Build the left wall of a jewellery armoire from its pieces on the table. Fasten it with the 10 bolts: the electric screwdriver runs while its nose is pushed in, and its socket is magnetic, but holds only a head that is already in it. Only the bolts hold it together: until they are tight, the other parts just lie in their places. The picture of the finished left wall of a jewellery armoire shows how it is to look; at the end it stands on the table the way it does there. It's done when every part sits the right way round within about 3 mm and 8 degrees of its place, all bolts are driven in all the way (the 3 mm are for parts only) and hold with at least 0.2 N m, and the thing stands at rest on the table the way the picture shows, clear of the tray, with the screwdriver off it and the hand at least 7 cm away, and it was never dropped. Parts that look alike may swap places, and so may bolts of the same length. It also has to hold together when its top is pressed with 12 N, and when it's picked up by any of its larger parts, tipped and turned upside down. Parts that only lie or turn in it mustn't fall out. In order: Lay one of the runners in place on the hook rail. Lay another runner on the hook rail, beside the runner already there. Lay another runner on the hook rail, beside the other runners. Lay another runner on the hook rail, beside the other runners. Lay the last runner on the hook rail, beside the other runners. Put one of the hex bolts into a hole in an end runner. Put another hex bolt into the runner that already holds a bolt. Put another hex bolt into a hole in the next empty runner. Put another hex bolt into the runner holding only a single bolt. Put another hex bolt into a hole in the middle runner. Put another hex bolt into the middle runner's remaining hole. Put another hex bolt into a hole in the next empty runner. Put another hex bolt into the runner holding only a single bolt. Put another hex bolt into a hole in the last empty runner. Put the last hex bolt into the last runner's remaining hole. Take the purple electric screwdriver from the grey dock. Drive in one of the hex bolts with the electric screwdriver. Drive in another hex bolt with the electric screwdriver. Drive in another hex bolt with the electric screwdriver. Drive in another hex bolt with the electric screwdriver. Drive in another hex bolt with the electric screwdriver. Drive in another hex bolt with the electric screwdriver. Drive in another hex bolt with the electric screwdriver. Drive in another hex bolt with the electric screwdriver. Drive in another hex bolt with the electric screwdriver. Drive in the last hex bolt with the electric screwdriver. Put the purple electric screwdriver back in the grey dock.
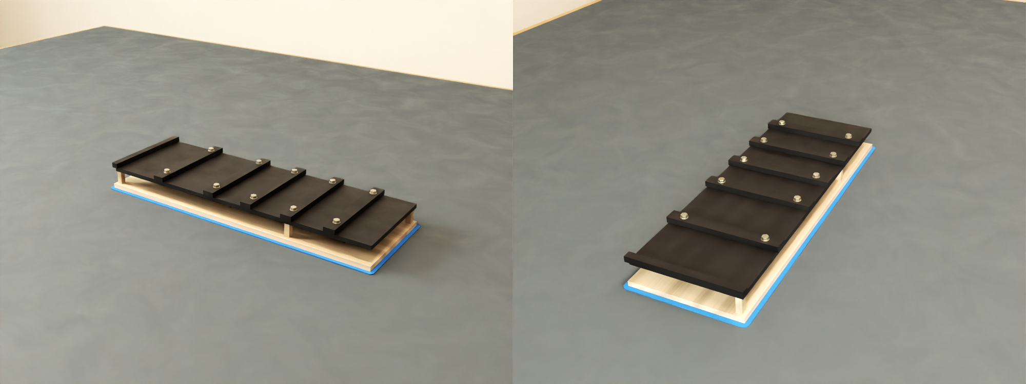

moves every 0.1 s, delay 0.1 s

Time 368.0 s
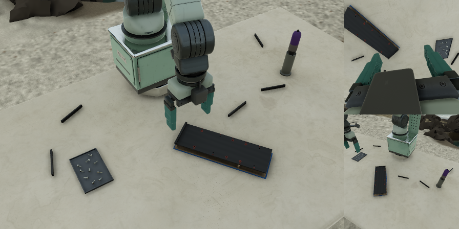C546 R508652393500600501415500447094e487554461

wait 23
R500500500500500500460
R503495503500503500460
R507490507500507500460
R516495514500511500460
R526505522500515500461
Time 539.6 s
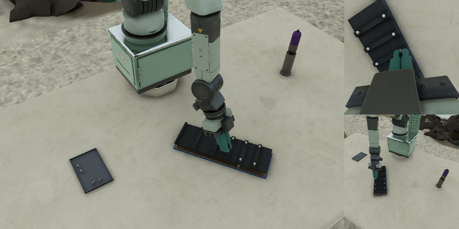C546 R540709413530592473434500425006e511577447

hold
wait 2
R499502501
R498505501
R497508501
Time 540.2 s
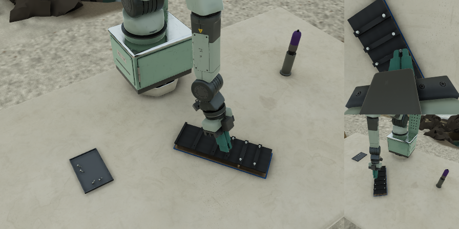C546 R540710413530592473434500425006e512577447

R497509501
R499509501
R500508501
R500506501
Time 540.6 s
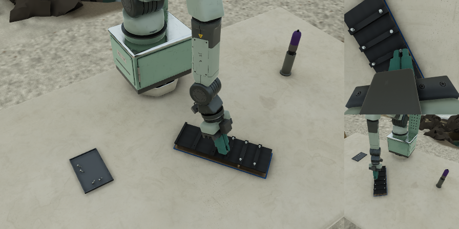C546 R539713413530592474434500425006e513580446

R500504501
R501503500
R501502500
R500502500
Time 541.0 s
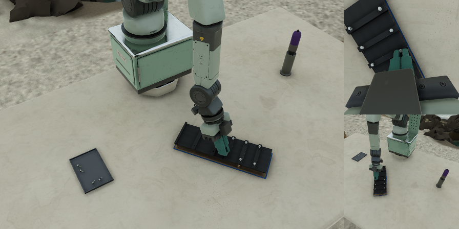C546 R539715413530592474434500425006e514581445

hold
R499501500e503501501
R499501500
R500502500
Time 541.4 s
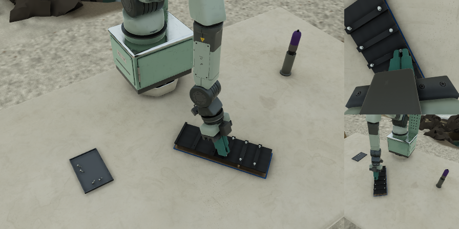C546 R539716413530592473434500425006e515582445

hold
hold
R500501500
hold
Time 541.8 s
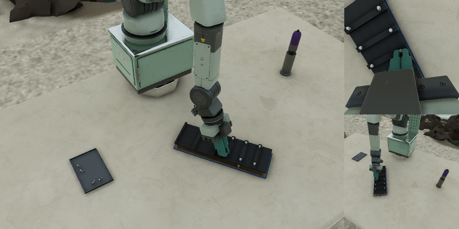C546 R539716413530592473434500425006e515582445

hold
hold
hold
hold
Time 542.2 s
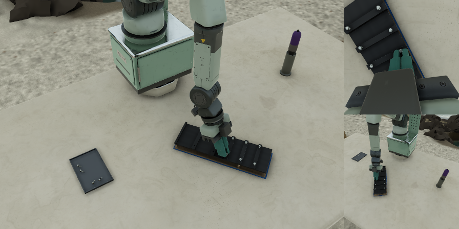C546 R539716413530592474434500425006e515583445

hold
hold
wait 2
R500500500500500500514
R500500500500500500508
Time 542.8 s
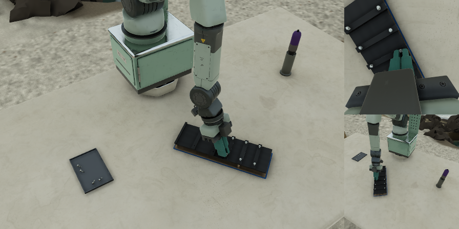C546 R539716413530592474434500425006e515583445

hold
hold
hold
hold
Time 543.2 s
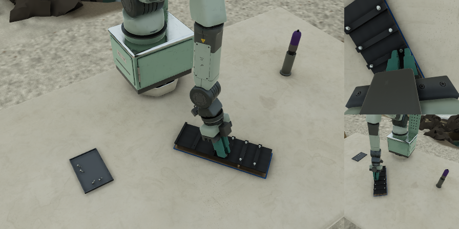C546 R539716413530592474434500425014e515583445

R500499500
R500497500
R499493500
R496488499
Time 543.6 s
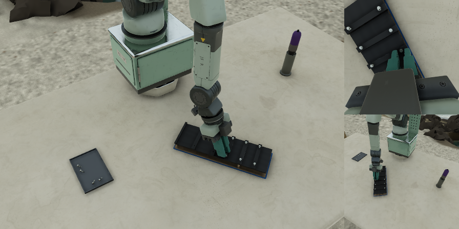C546 R539715413530592474434500425014e515582445

R490482498501501501516
R480479496503504503500
R472479496505507505500
R469482496507511506500
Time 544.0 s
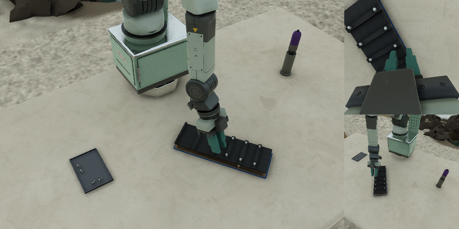C546 R531707412525594476430500428030e506573447

R469486495508513507500
R469490494509513508500
R467493494510513508500
R466495495510513507500
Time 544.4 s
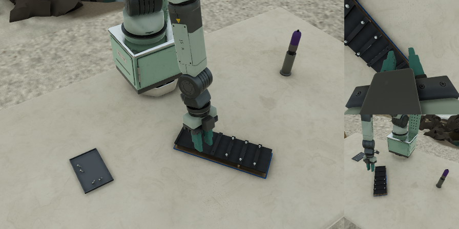C546 R520702410512598483419500441030e496569446

R466495495511514506500
R467496495511514506500
R466497495511513505500
R466498496511513505500
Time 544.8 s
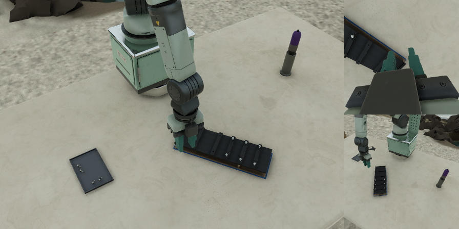C546 R505700408501600497409500458030e484569443

R466499496511513504500
R465500495512514504500
R466501494512514503500
R466502493512513502500
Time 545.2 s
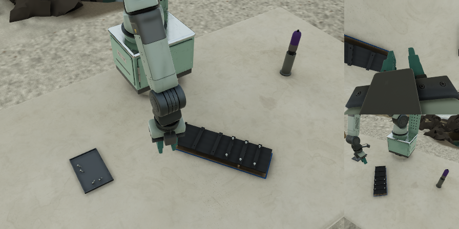C546 R491700406496599514403500477030e474573439

R464502493512513502500
R465503493512513502500
R465504494512513501500e475522489
R465505494512514500500
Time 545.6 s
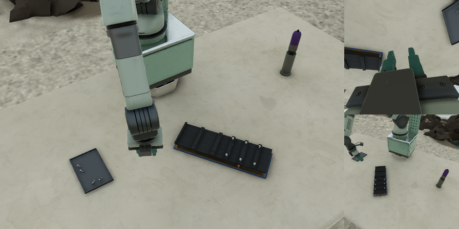C546 R474701403499594534400500499030e462582433

R466505494511514499500
R466506493512513499500
R466507493512513498500
R467510493512514498500
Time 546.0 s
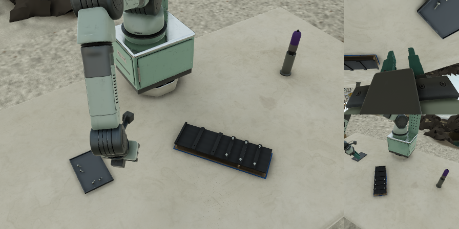C546 R460703400509587549402500519030e452595429

R468512493512514498500
R468515493512513497500
R471516492511513495500
R474520493511514495500
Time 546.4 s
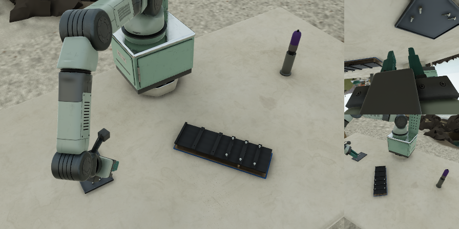C546 R447709397525576560407500538030e443615426

R480521495510512496500
R489519498508510496500
R495513499505507497500
hold
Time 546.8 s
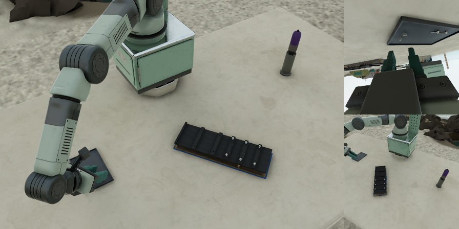C546 R441716395538567564414500551030e439637426

R500502500
R500501500500500500500
hold
hold
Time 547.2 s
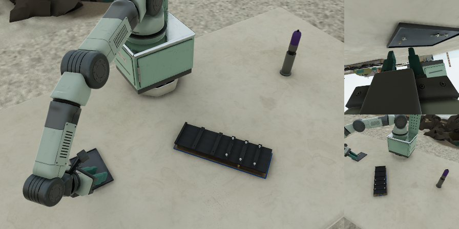C546 R441717396539566564415500552030e439638427

hold
R501500499500500500481
hold
R501501500
R499503501
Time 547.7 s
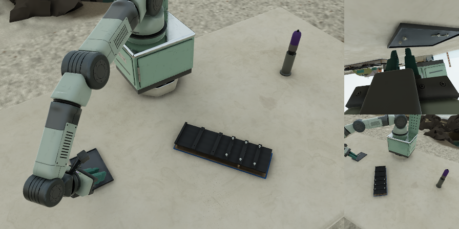C546 R441717395539566564415500552011e439639427

R499505501
R499506500
R500506500
R500505500
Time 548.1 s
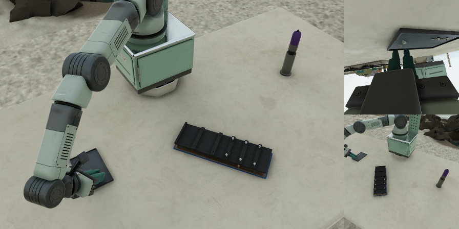C546 R441719395539566564415500552011e439642427

R500504500
R501504501
R501504501
R500502500
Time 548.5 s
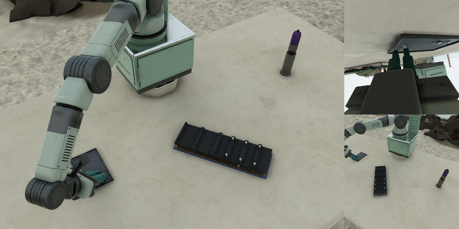C546 R441721396539566564415500552011e440643427

R500502500
hold
hold
R500501500500500500489
hold
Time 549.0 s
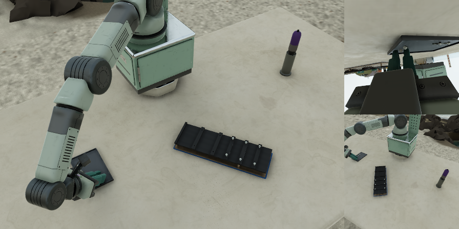C546 R441721396539566564415500552011e440644427

hold
hold
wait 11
R500500501
R503493501
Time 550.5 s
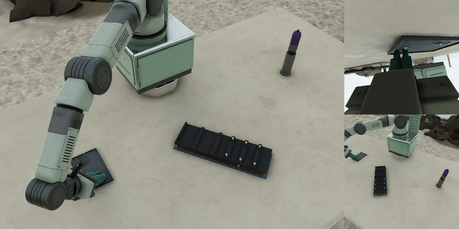C546 R441721396539566564415500552006e440644427

R507485503499499500500
R514480505497496501500
R521480507496493503500
R526483509493489504500
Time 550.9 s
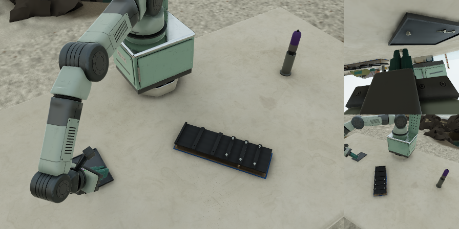C546 R445715397536568564413500549006e440632426

R528485511491486504500e517443501
R528486512490485504500
R528488513489485504500
R530489513489484503500
